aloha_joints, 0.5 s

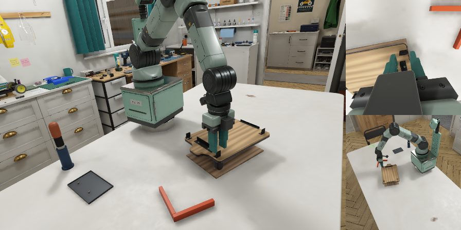R joints 18 47 -5 99 7 34 -7, 464 -221 129, -1 0 -100, -35 -94 0, 32. Camera 717 -763 517, -57 71 -41, 80 59 -8
[0.320, 0.823, -0.096, 1.736, 0.121, 0.596, -0.128, 0.34]

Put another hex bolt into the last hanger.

[0.354, 0.788, -0.152, 1.810, 0.199, 0.566, -0.004, 0.12]
